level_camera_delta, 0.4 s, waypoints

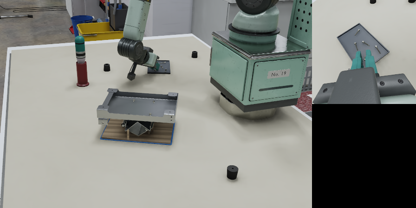R 5 564 1476, 40 57 71, 87 0 -49, 12. Camera 591, 1 45 89, 100 -2 0

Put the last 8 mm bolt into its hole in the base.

R500505501500501500500
